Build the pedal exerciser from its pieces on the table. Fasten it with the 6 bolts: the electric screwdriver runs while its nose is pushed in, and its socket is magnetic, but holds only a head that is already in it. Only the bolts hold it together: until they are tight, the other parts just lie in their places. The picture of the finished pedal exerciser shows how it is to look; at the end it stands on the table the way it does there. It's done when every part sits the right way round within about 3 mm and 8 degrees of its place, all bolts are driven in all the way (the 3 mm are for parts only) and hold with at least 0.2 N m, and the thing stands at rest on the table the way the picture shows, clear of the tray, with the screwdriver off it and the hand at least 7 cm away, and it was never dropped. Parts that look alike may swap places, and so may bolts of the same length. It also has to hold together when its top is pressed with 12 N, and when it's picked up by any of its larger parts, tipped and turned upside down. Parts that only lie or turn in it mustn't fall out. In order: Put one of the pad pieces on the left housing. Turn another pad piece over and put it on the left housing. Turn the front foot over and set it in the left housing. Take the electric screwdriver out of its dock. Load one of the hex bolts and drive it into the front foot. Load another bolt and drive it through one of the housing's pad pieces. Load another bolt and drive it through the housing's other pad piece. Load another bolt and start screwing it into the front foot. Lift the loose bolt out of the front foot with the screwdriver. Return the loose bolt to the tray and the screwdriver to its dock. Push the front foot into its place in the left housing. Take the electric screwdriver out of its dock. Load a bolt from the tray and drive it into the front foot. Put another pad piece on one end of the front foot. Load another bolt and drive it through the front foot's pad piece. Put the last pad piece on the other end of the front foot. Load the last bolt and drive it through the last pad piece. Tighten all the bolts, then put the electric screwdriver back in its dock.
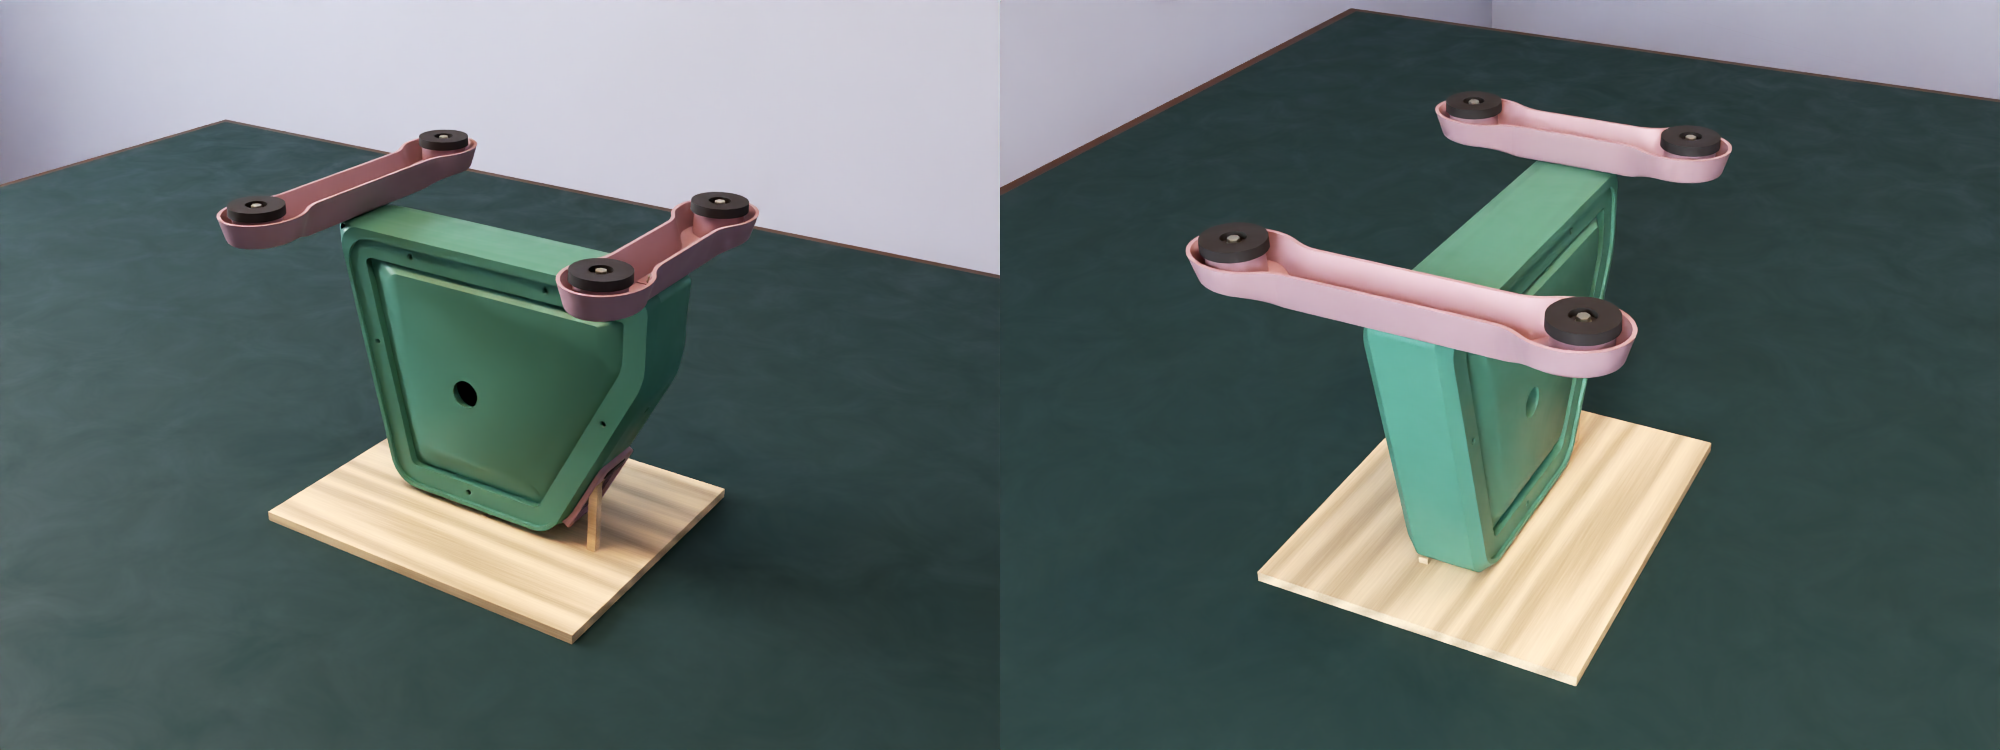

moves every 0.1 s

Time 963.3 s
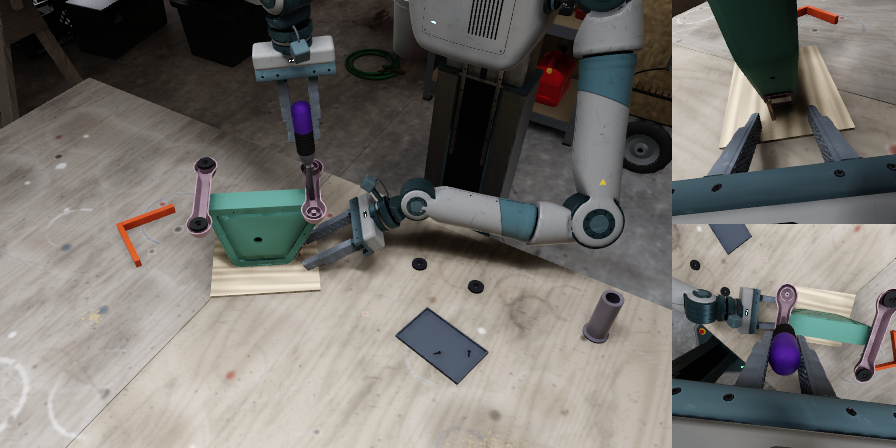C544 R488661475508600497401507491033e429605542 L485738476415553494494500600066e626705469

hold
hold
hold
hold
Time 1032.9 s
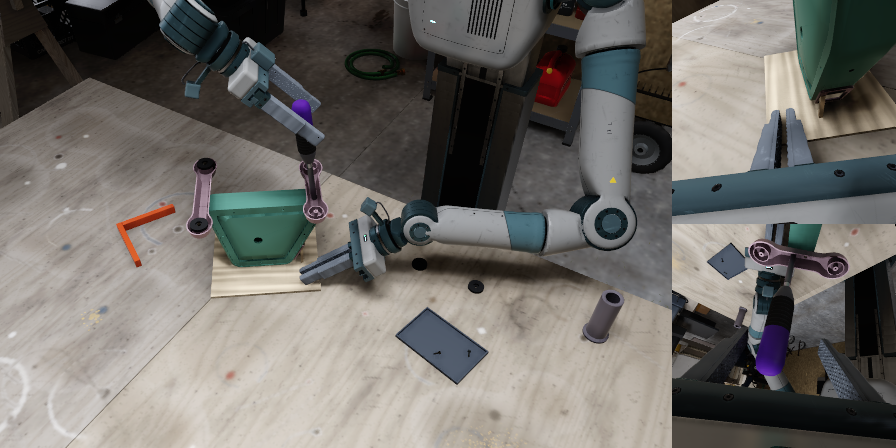C544 R494655477573569502492507599100e422621557 L485738459415553494493500600008e627698461

hold
R500501499500500500460
R500502498501500499500
R500504497
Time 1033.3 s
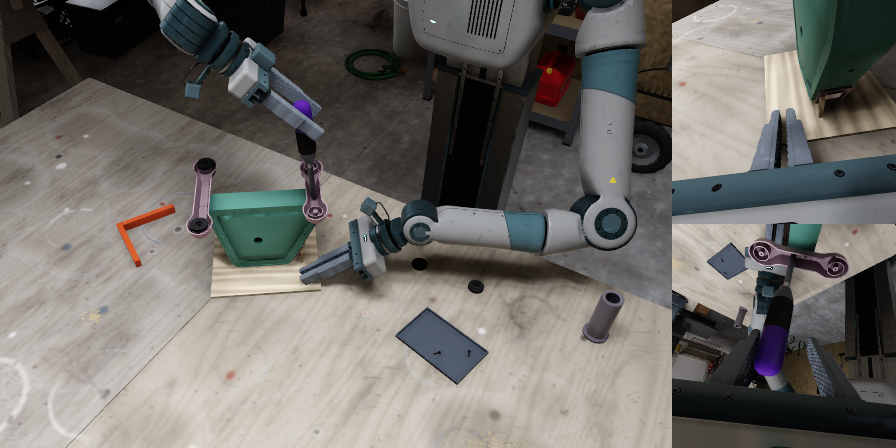C544 R494655477573569502492507599067e422621557 L485738459415553494493500600008e627698460

R501505495503500497500
R501506494504500497500
R502505493504499497500
R501504494503499498500
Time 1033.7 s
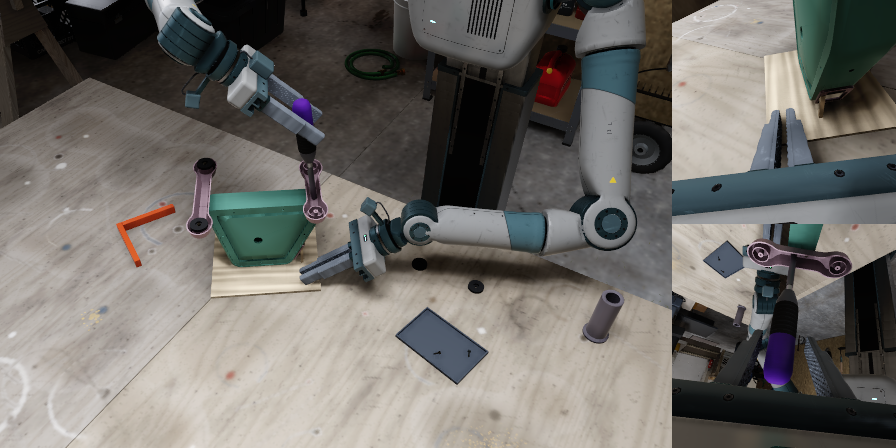C544 R495657476575566505491503600060e423623554 L485738459415553494493500600008e627698460

R501503496
R499502498501500499500
hold
R499501499
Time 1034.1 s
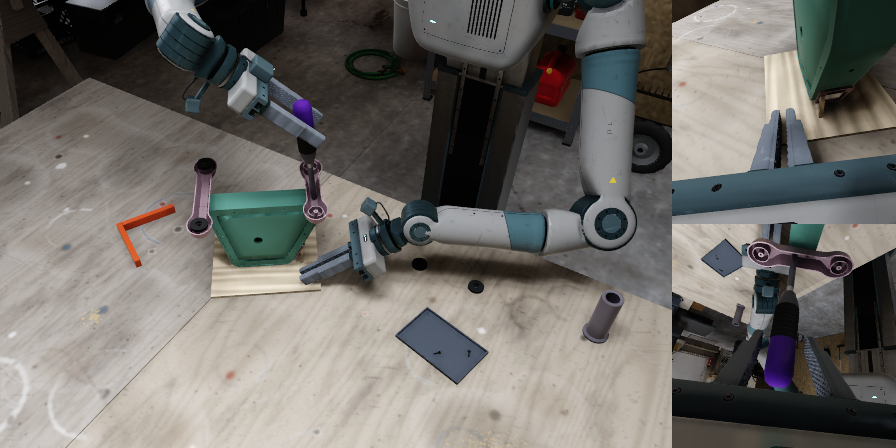C544 R495657475576565506491502600060e424624553 L485738459415553494493500600008e627698460

hold
R500501499500500500460
R500501499500500500460
R499501499500500500460
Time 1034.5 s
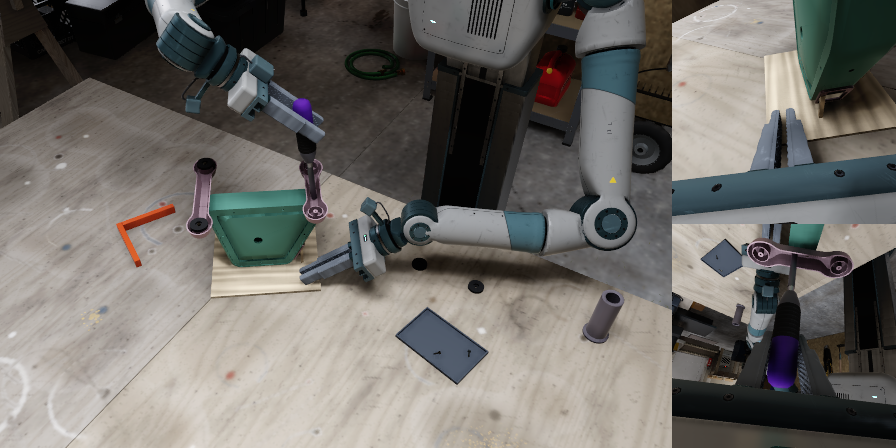C544 R495657475576565506491502600033e424624553 L485738459415553494493500600008e627698461

R499500499
hold
hold
hold
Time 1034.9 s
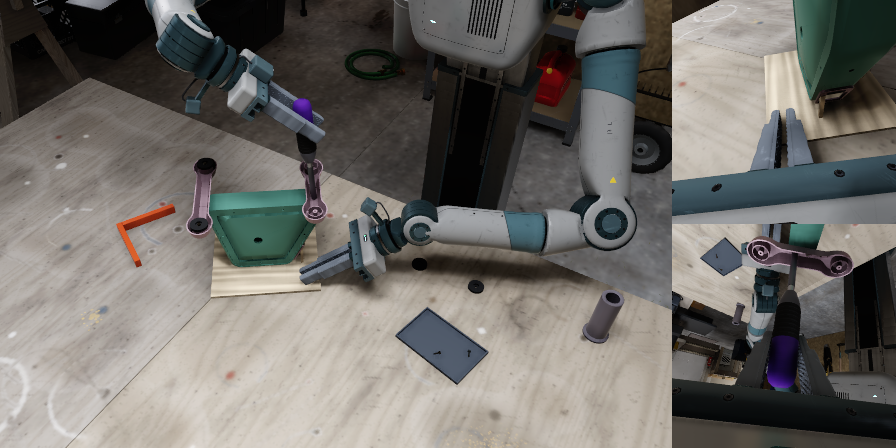C544 R495657475576565506491502600033e424624553 L485738459415553494493500600008e627698461

hold
hold
hold
hold
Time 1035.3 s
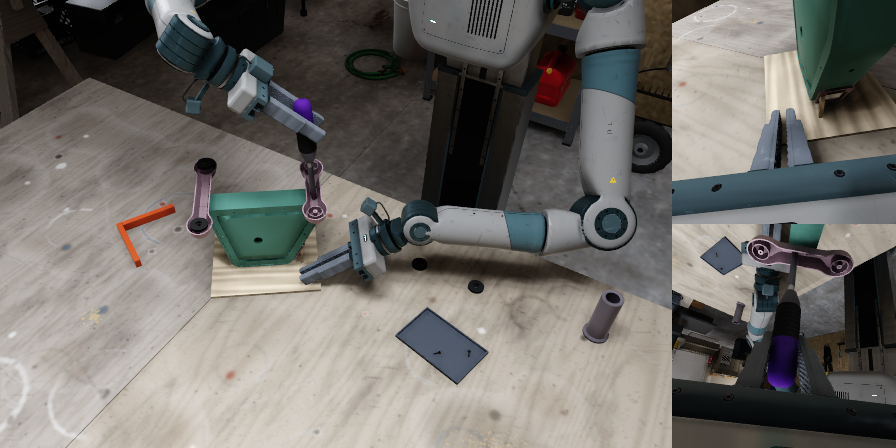C544 R495657475576564506491502600033e424624553 L485738459415553494493500600008e627698461

hold
hold
hold
hold
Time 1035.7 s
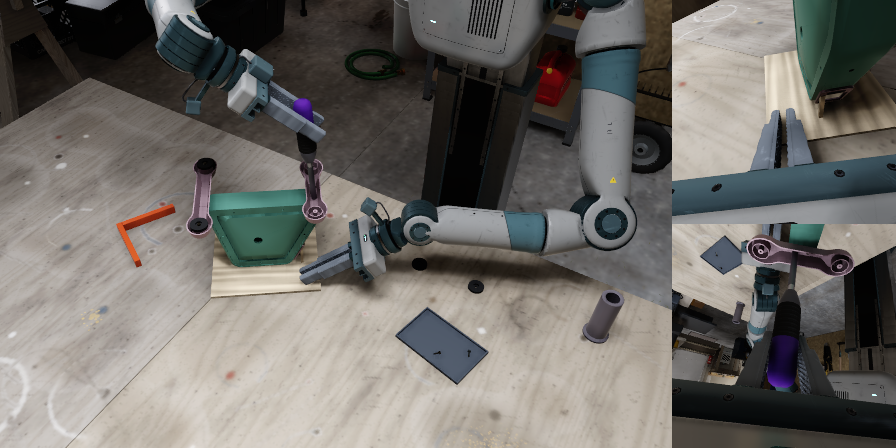C544 R495657475577564506491502600033e424624553 L485738459415553494493500600008e627698461

hold
hold
hold
R498502499
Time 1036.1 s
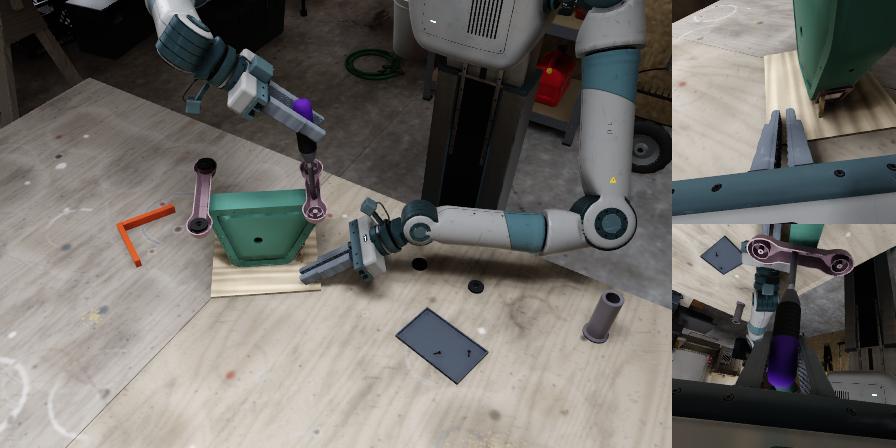C544 R495657475577564506491502600033e424624553 L485738459415553494493500600008e626698461

R499502503497500503500e497495507
R500504507494501504500
R500506508493501504500
R499508505
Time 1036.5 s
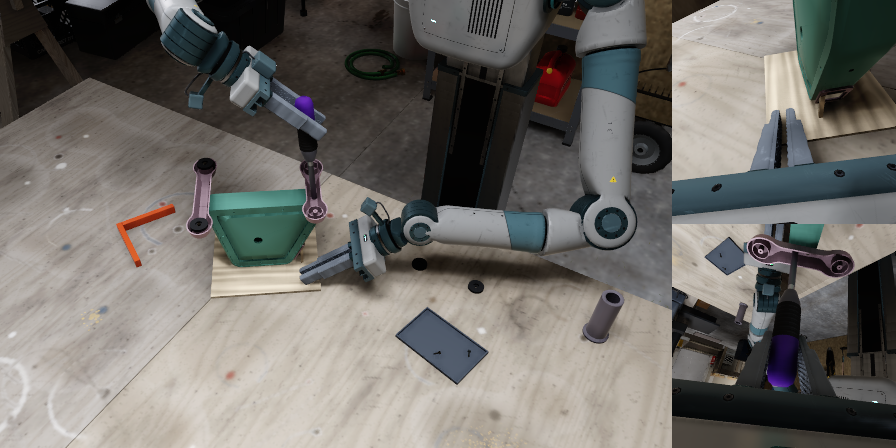C544 R496657477576565502492506600033e423624556 L485738459415553494493500600008e626698461

R499510502
R499511500
hold
R499509500
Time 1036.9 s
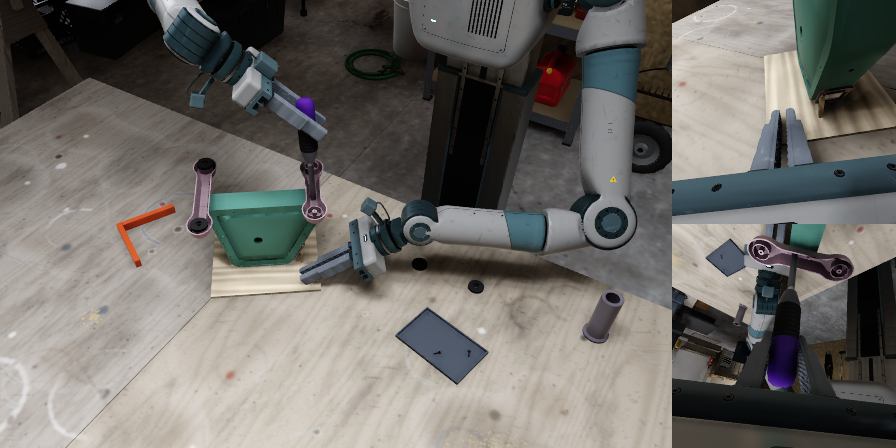C544 R496658477574567501491508599033e423624557 L485738460415553494493500600008e626698461

hold
hold
hold
hold
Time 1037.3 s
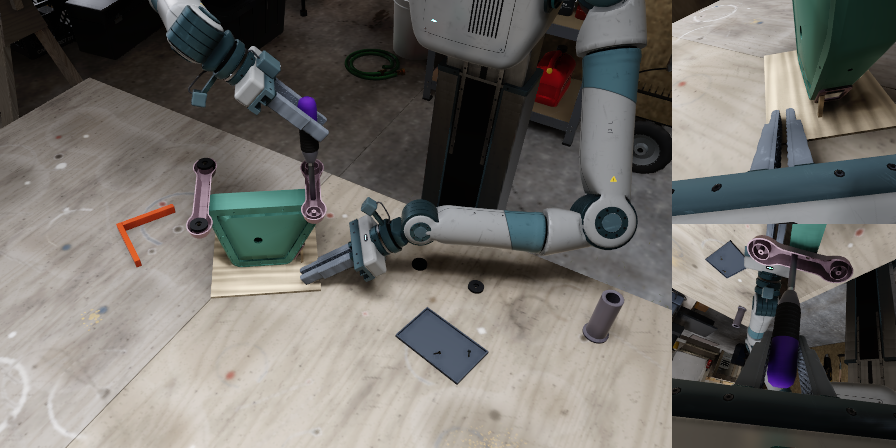C544 R496659477573568502490508599033e423624557 L485738460415553494493500600008e626698461

hold
hold
hold
hold
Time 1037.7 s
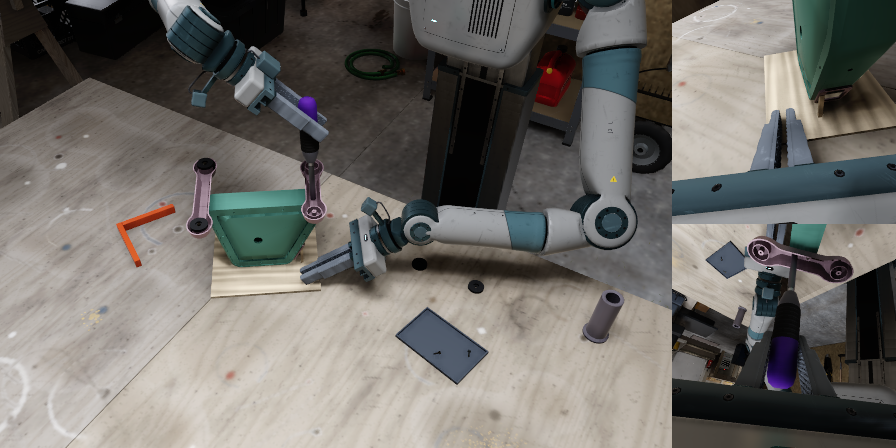C544 R496659477573568501491508599033e423624557 L485738460415553494493500600008e626698461

hold
hold
hold
hold
